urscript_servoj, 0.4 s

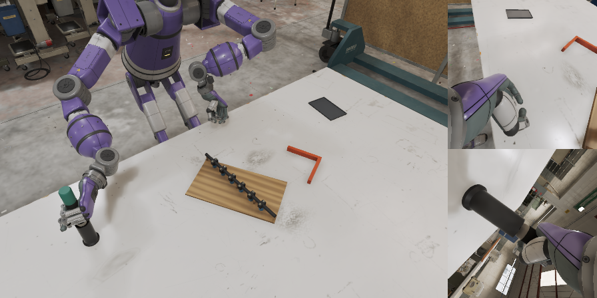R joints 73 59 -56 66 -26 -57 19, 587 -659 896, 0 -100 -2, 100 0 -3, 0, tips 35 64 103, 20 38 68, 5 37 67, -10 35 60. L joints 115 15 -114 122 52 -91 -145, 421 -9 801, 46 -45 -76, -9 -88 47, 4, tips 17 -33 107, 18 -60 108, 6 -43 74, -10 -40 66. Torso joints 372. Base. Camera 1211 -578 1596, -57 44 -69, 60 80 1
servoj([1.2715, 1.0357, -0.9823, 1.1579, -0.4604, -0.9887, 0.3258]) # right
rq_move(255) # right
set_thumb([0.035, 0.064, 0.103]) # right
set_index([0.020, 0.038, 0.068]) # right
set_middle([0.005, 0.037, 0.067]) # right
set_ring([-0.010, 0.035, 0.060]) # right
servoj([2.0028, 0.2562, -1.9880, 2.1272, 0.9063, -1.5935, -2.5222]) # left
rq_move(246) # left
set_thumb([0.017, -0.033, 0.107]) # left
set_index([0.018, -0.060, 0.108]) # left
set_middle([0.006, -0.043, 0.074]) # left
set_ring([-0.010, -0.040, 0.066]) # left
set_torso([0.372])
set_base([0.000, 0.000, 0.0000])

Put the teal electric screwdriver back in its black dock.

servoj([1.2716, 1.0351, -0.9819, 1.1555, -0.4595, -0.9862, 0.3262]) # right
rq_move(96) # right
set_thumb([0.019, -0.002, 0.126]) # right
set_index([0.022, 0.089, 0.127]) # right
set_middle([0.004, 0.087, 0.123]) # right
set_ring([-0.013, 0.072, 0.118]) # right
servoj([2.0026, 0.2553, -1.9880, 2.1267, 0.9064, -1.5939, -2.5220]) # left
set_thumb([0.017, -0.034, 0.107]) # left
set_middle([0.006, -0.044, 0.074]) # left
